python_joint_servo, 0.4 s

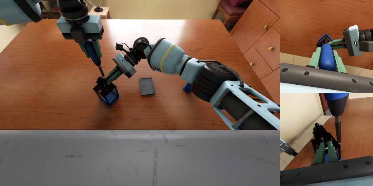R joints 94 0 -81 48 -45 75 -92, 488 142 887, -52 75 -41, 82 57 0, 9. L joints 128 37 -93 99 100 -93 62, 511 172 1015, 0 0 -100, 0 -100 0, 31. Torso joints 411. Base. Head 0 60. Camera 178 0 1300, 50 0 -87, 0 -100 0
right.servo_j([1.648, -0.005, -1.407, 0.837, -0.788, 1.306, -1.603])
right.gripper.move(0.009)
left.servo_j([2.239, 0.642, -1.617, 1.721, 1.749, -1.628, 1.080])
left.gripper.move(0.031)
torso.move(0.411)
base.move(0.000, 0.000, 0.000)
head.move(0.000, 1.048)

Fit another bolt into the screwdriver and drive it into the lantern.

right.servo_j([1.647, -0.004, -1.407, 0.838, -0.788, 1.306, -1.603])
right.gripper.move(0.010)
left.servo_j([2.229, 0.642, -1.620, 1.728, 1.740, -1.619, 1.086])
left.gripper.move(0.000)
head.move(-0.003, 1.045)
